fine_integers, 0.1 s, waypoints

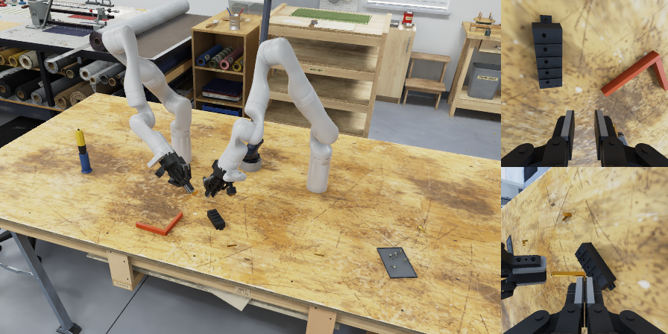R 442 -112 140, 26 72 -65, 0 -67 -74, 1. L 452 -10 149, 0 -43 -90, 75 -60 29, 19. Camera 1671 512 1078, -81 -25 -53, -31 95 3
44230,-11234,13987,-22905,1322,-2997,56,45200,-984,14942,24823,11151,-2542,1925

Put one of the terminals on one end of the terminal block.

44301,-11244,14023,-22907,1319,-2999,0,45306,-1077,15873,21966,15711,-4089,2001
